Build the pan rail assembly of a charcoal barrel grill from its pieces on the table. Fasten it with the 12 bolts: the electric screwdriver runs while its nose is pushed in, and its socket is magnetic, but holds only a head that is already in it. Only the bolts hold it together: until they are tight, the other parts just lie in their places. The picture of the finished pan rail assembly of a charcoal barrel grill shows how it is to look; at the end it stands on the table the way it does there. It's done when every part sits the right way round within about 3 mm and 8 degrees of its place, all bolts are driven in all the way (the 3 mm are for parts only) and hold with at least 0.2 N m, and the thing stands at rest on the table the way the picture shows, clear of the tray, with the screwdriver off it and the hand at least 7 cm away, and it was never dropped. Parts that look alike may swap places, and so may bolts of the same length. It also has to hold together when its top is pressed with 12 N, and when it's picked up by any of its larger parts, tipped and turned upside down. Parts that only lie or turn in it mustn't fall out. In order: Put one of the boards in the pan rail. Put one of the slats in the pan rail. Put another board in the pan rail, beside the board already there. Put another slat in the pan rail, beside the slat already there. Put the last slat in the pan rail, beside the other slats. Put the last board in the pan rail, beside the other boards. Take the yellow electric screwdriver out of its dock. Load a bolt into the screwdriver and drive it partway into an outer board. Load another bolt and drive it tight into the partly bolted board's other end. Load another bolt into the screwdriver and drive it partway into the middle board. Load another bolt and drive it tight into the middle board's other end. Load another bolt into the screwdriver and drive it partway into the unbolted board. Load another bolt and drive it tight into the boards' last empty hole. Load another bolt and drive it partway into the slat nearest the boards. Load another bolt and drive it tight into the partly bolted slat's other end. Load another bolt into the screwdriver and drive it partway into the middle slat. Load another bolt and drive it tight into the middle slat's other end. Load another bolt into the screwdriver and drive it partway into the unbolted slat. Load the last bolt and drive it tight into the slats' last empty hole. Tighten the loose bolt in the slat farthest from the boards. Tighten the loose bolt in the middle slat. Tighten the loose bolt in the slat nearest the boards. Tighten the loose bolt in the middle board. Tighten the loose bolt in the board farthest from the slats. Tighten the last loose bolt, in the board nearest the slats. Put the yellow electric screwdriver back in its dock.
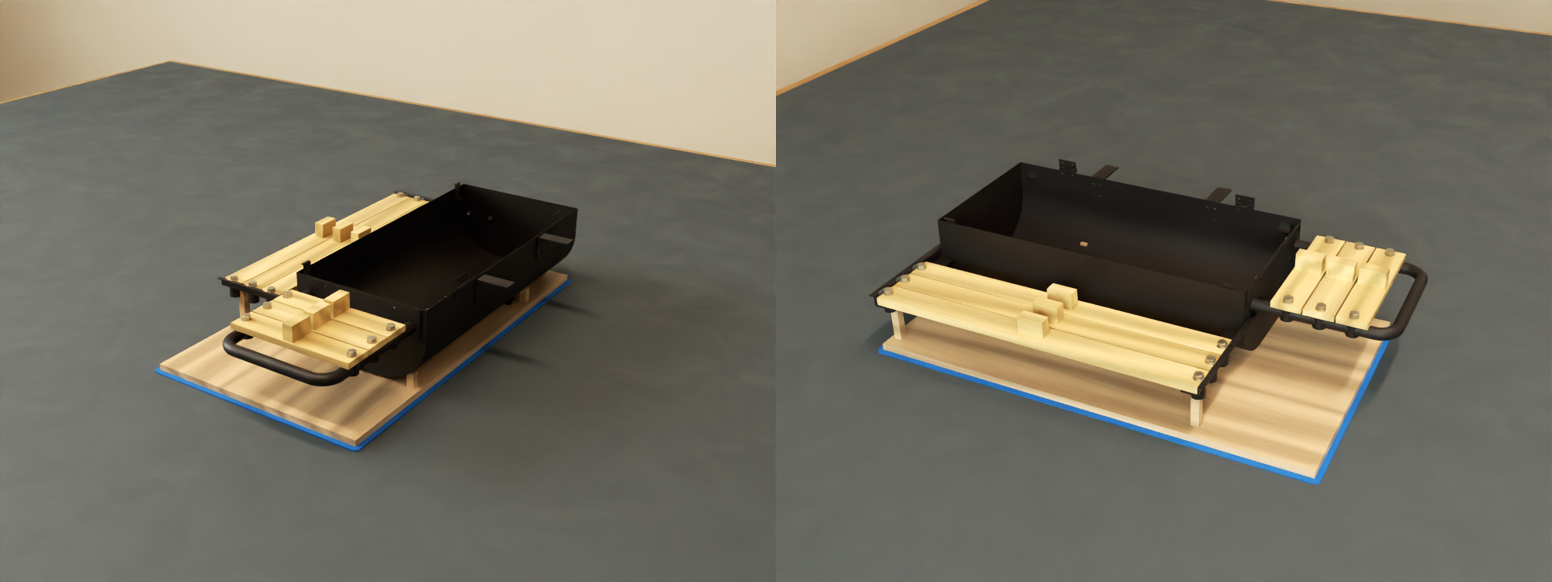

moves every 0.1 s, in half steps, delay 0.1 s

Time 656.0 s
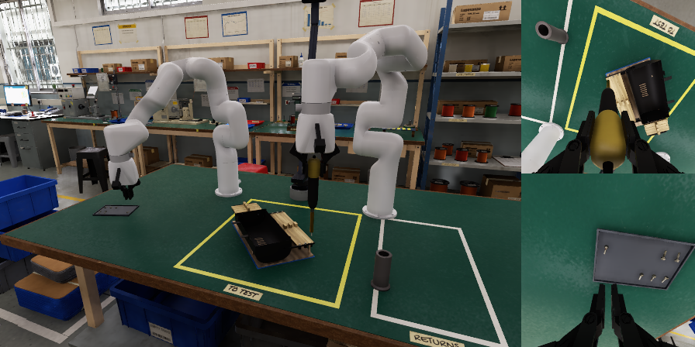C517 R357614555500598518400500499008e436493580 L534563461500600500400500503035e609487536

R434510517517518500500
R455512510
R476514504503502501500
R492512501
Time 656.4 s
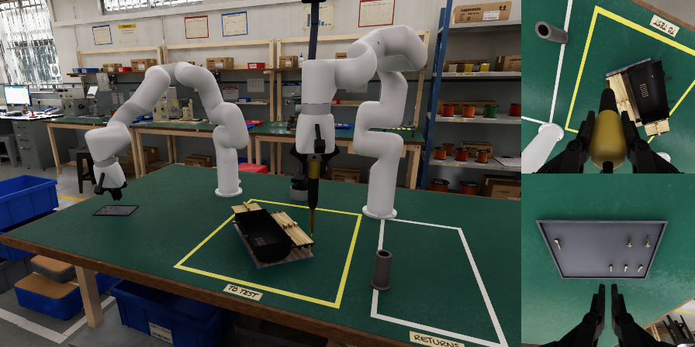C517 R346616558502597526400500507008e428498573 L534563461500600500400500503035e609487536

R499508498
R502504499500500500500
hold
R500500500
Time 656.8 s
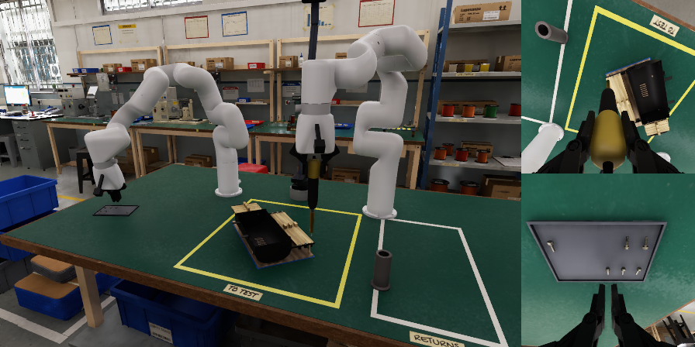C517 R346617558502597526400500507008e427499573 L534563461500600500400500503035e609487536

hold
hold
hold
hold
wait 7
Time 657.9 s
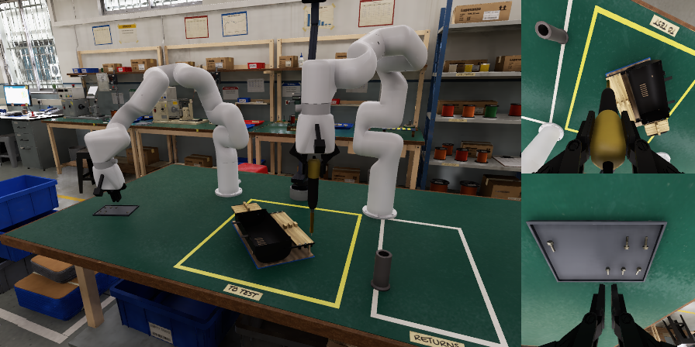C517 R346617558502597526400500507008e427499573 L534563461500600500400500503035e609487536

hold
hold
hold
hold
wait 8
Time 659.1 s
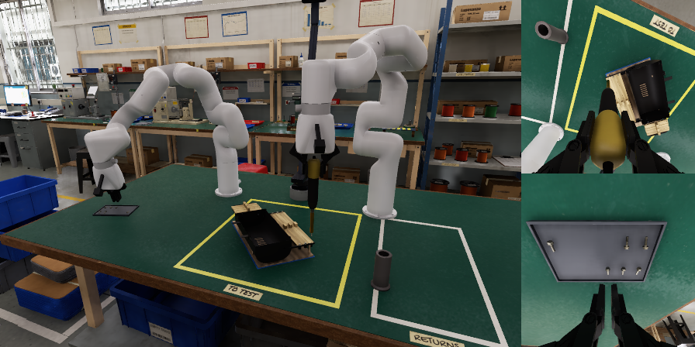C517 R346617558502597526400500507008e427499573 L534563461500600500400500503035e609487536

hold
hold
hold
hold
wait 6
